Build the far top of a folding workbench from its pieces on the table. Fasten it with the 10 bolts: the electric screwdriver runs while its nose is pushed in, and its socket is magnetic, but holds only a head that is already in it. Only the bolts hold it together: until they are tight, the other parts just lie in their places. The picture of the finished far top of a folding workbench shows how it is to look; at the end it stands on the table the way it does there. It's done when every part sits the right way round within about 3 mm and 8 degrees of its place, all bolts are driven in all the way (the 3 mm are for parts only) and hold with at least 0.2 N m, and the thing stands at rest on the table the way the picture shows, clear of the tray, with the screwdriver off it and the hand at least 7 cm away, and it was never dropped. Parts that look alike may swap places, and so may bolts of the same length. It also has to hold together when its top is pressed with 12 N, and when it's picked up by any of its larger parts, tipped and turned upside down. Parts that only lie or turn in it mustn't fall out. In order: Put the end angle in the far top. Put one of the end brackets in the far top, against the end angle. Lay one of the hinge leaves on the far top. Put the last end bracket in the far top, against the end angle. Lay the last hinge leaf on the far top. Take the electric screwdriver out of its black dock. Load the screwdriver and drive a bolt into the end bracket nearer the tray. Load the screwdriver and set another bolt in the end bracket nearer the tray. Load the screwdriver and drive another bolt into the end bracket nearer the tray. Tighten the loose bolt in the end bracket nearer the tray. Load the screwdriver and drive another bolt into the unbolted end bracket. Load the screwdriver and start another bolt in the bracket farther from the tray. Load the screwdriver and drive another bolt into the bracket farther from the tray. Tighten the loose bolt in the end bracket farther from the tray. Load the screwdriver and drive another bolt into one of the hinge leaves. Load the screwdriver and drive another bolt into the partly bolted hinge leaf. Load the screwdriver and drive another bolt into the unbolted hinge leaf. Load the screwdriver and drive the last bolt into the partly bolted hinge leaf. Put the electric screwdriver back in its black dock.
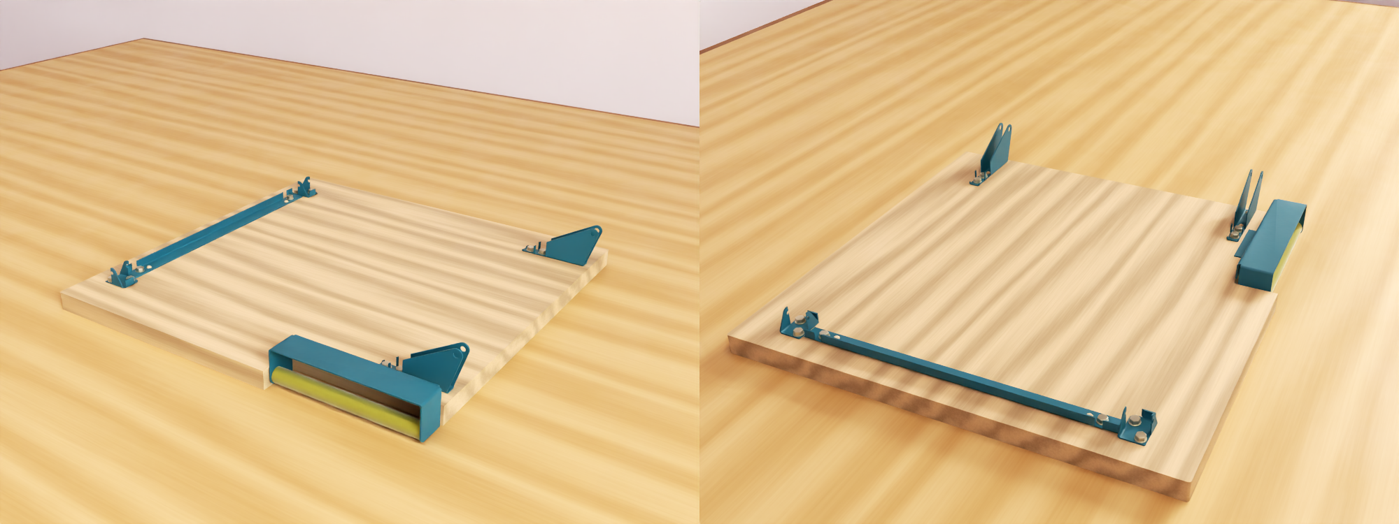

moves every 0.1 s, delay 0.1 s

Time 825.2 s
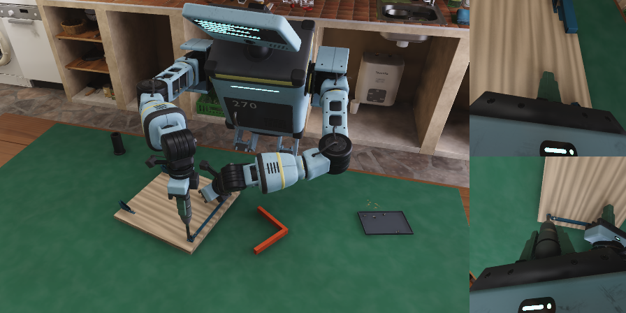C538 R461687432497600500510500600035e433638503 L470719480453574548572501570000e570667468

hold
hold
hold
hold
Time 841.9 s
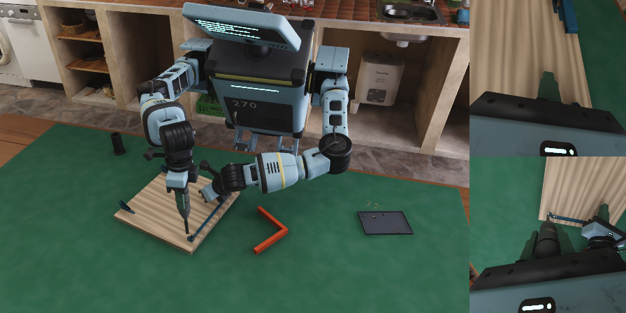C538 R461681432497600500510500600035e434638503 L470719480453574548572501570000e571667468

hold
hold
hold
hold
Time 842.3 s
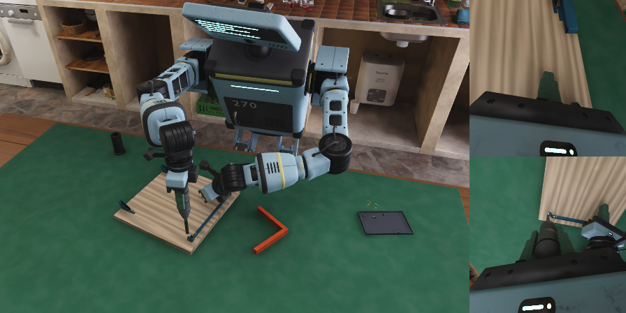C538 R461681432497600500510500600035e434638503 L470719480453574548572501570000e571667468

hold
hold
hold
hold
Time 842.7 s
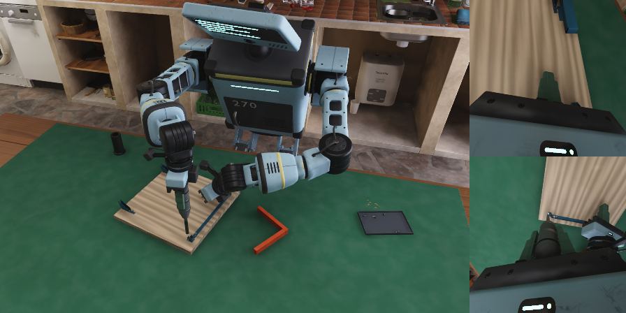C538 R461681432497600500510500600035e434638503 L470719480453574548572501570000e571667468

hold
hold
hold
hold
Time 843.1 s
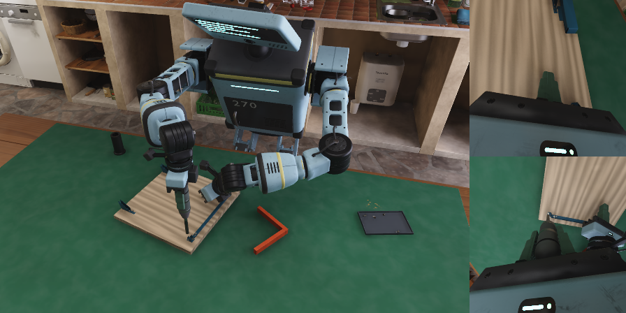C538 R461681432497600500510500600035e434638503 L470719480453574548572501570000e571667468

hold
hold
hold
hold
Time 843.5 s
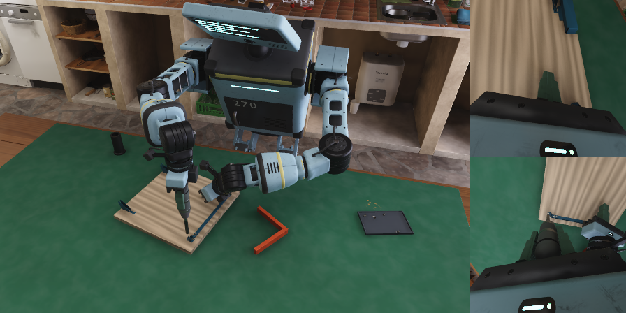C538 R461681432497600500510500600035e434638503 L470719480453574548572501570000e571667468

hold
hold
hold
hold
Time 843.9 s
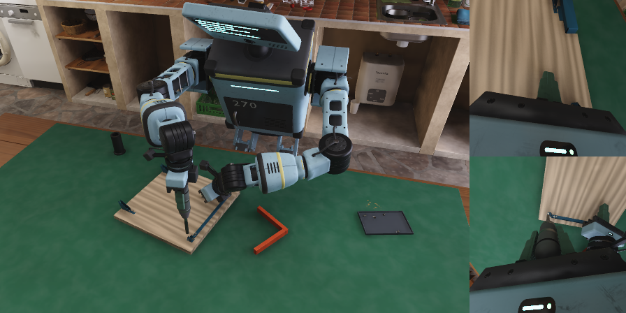C538 R461681432497600500510500600035e434638503 L470719480453574548572501570000e571667468

hold
hold
hold
hold
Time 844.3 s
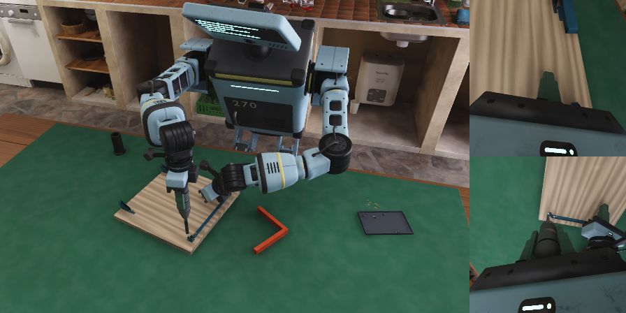C538 R461681432497600500510500600035e434638503 L470719480453574548572501570000e571667468

hold
hold
hold
hold
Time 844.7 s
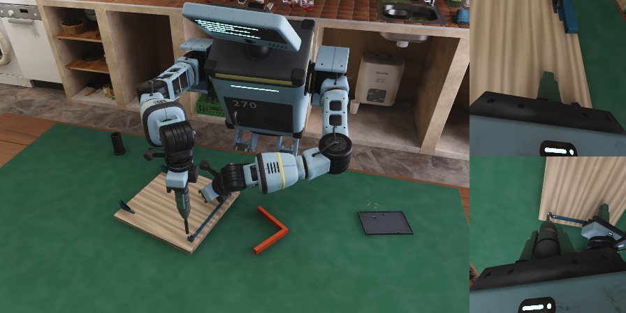C538 R461681432497600500510500600035e434638503 L470719480453574548572501570000e571667468

hold
hold
hold
hold
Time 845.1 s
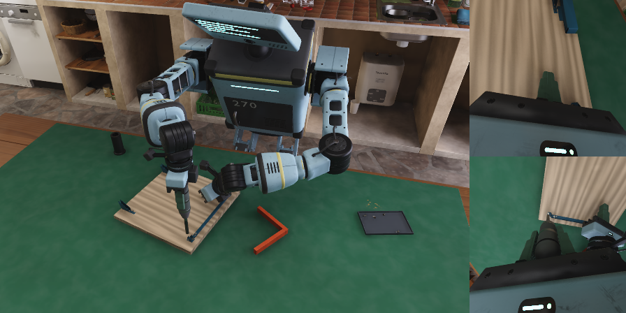C538 R461681432497600500510500600035e434638503 L470719480453574548572501570000e571667468

hold
hold
hold
hold
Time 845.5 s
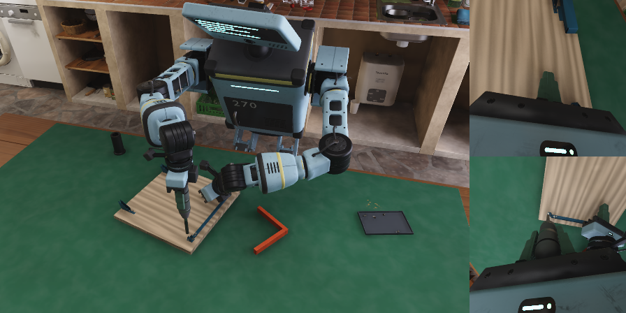C538 R461681432497600500510500600035e434638503 L470719480453574548572501570000e571667468

hold
hold
hold
hold
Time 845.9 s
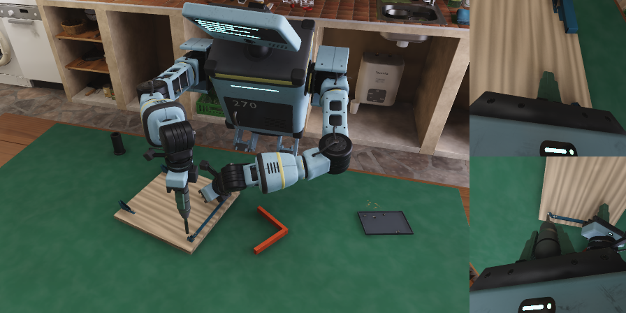C538 R461681432497600500510500600035e434638503 L470719480453574548572501570000e571667468

hold
hold
R501500499
R502501500
